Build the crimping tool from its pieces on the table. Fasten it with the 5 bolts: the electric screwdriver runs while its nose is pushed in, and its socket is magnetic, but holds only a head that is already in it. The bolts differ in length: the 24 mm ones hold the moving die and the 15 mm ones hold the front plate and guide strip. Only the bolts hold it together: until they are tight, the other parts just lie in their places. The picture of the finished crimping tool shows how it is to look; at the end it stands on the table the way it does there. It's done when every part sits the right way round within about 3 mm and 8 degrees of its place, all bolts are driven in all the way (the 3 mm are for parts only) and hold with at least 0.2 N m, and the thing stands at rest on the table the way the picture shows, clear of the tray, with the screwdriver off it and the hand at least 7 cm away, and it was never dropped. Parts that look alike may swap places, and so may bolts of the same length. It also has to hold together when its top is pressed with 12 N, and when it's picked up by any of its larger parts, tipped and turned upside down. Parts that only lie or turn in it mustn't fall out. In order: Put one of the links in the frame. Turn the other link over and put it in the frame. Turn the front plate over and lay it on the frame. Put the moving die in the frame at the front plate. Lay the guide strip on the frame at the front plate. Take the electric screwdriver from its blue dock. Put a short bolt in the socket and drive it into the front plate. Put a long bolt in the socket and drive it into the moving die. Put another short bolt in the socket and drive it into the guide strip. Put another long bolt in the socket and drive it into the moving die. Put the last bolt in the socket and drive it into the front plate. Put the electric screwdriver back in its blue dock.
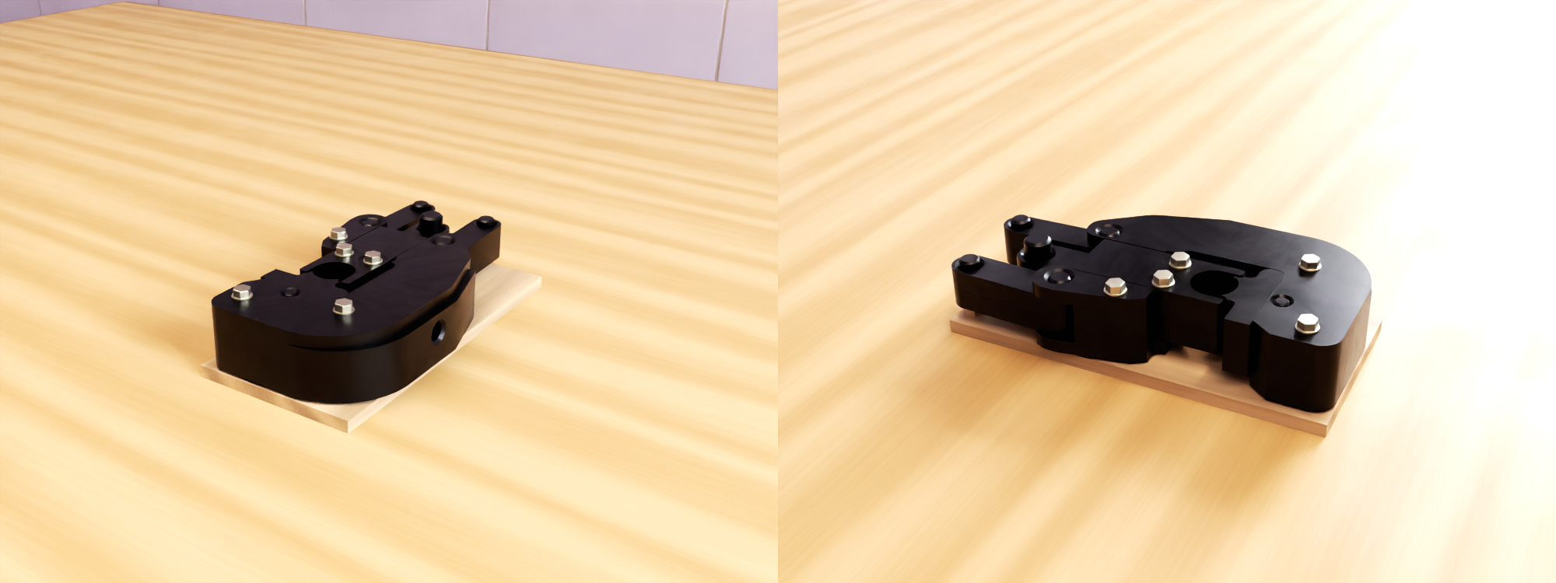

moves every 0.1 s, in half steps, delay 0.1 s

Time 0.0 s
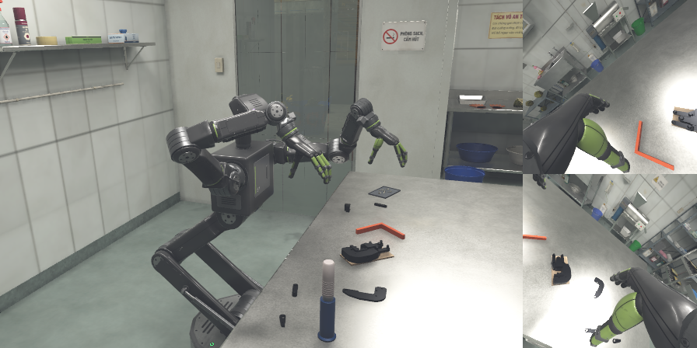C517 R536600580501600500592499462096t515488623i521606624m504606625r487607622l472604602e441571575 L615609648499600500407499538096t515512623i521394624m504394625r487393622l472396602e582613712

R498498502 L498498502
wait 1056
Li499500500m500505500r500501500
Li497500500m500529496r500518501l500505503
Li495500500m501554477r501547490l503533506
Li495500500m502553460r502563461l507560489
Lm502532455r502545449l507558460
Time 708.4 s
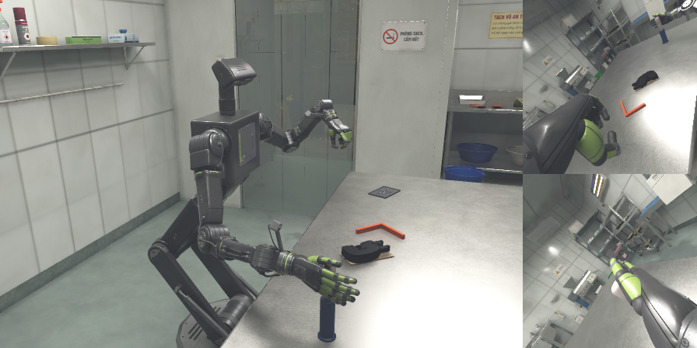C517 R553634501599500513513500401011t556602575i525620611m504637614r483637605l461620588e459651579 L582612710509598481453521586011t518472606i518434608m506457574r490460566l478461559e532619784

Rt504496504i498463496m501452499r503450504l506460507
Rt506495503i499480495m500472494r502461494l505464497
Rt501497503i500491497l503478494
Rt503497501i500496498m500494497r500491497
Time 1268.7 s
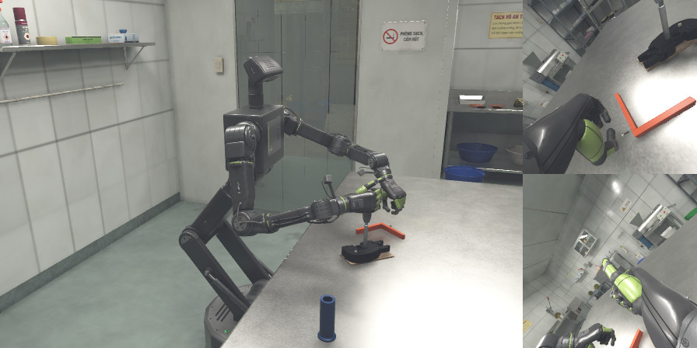C517 R598624618560495580579489440000t567594580i522542573m505541572r489538571l472543572e484656620 L627668664501600497456503590004t517466606i518439608m506456574r490460566l478461560e589619759

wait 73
R498506500
hold
R498508500
hold
R498508500
R500508500
hold
R498508500
hold
hold
hold
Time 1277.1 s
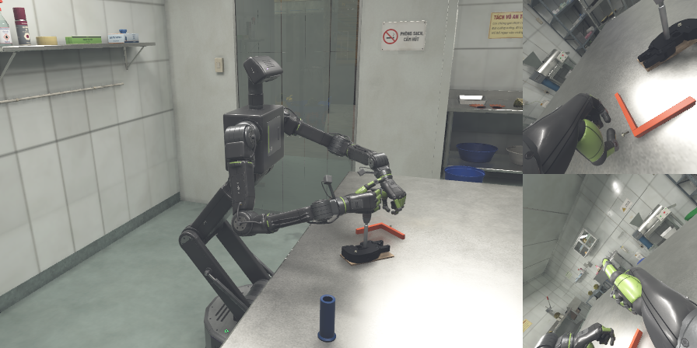C517 R598625618560495580579489440000t567594580i522542573m505541572r489538571l472543572e484656620 L627668664501600497456503590004t517466606i518439608m506456574r490460566l478461560e589619758

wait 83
R498504498
R498500498
R498498500502500500500
R498498500
R498500500
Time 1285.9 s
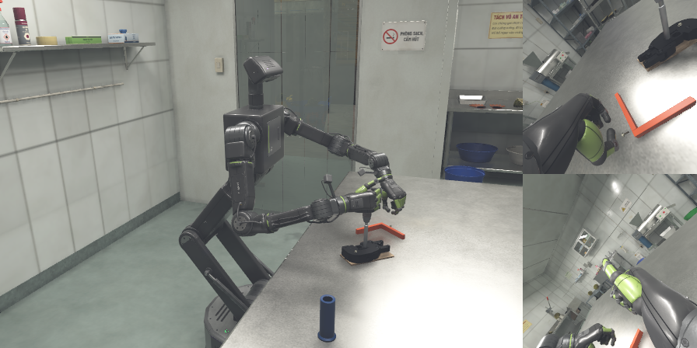C517 R598624618561495579579489439000t567594580i522542573m505541572r489538571l472543572e483656620 L627668664501600497456503590004t517466606i518439608m506456574r490460566l478461560e589619758

R498500500500498500500
hold
R498502500
R498504500
R498506500500500498500
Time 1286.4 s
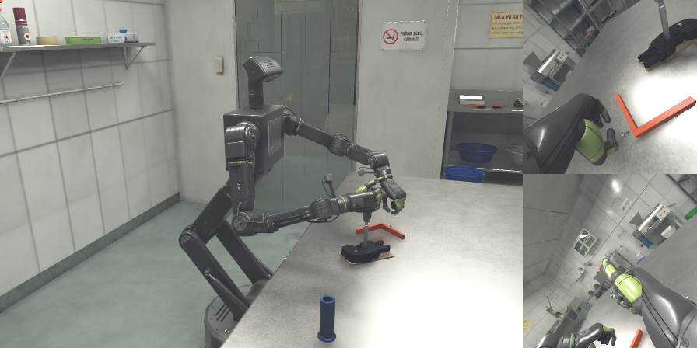C517 R598624618560495580579490440000t567594580i522542573m505541572r489538571l472543572e484655620 L627668664501600497456503590004t517466606i518439608m506456574r490460566l478461560e589619759

R498508500
R498510500
R498510500
R500510500i500501495m500502495l500500498
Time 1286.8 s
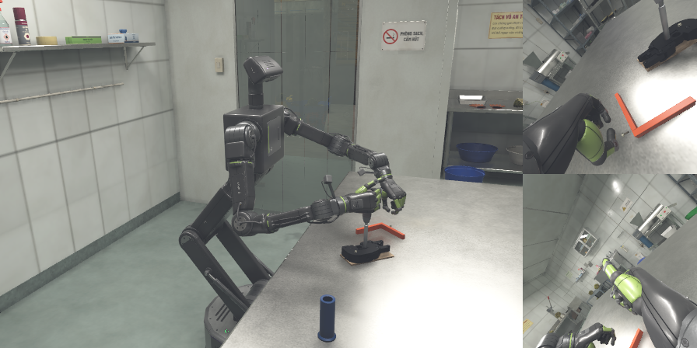C517 R598625618560495580579489440000t567594580i522541573m505540572r489538571l472542572e484656620 L627668664501600497456503590004t517466606i518439608m506456574r490460566l478461560e589619759

R500512500r500501495
hold
hold
hold
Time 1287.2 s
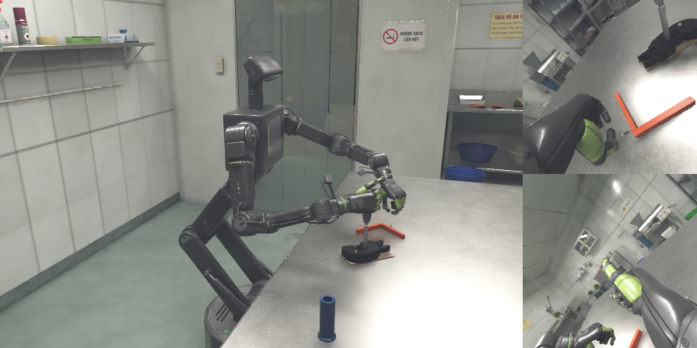C517 R598625618560495580579489440000t567594580i522542572m505540572r489538571l472542572e484656620 L627668664501600497456503590004t517466606i518439608m506456574r490460566l478461560e589619758

hold
hold
hold
hold
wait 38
